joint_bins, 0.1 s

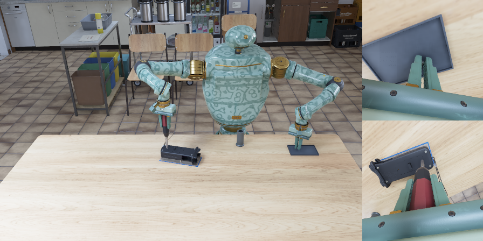R joints 139 73 -126 108 -113 106 -159, 453 -404 202, -2 1 -100, -38 -92 0, 30. L joints 73 69 -85 122 -138 92 -8, 398 307 17, 0 -1 -100, -58 -82 1, 6. Torso joints 246. Base. Camera 1987 -254 1078, -87 -4 -48, -2 100 -4

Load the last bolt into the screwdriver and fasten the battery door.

128 128 128 128 128 128 128 0 128 128 128 128 128 128 128 49 128 128 128 128
